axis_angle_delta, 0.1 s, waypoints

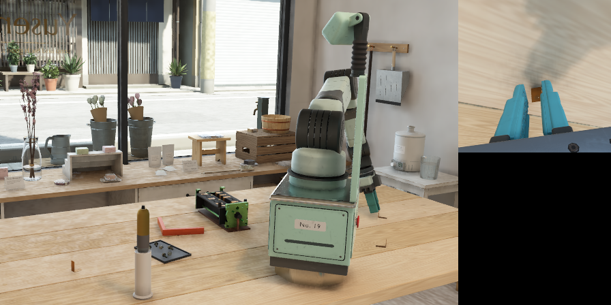R -154 -585 30, -33 7 -94, -19 -98 0, 19. Camera -153 1513 623, 25 -95 -20, -97 -26 3

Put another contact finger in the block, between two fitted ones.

position: -0.1 -0.1 -1.1
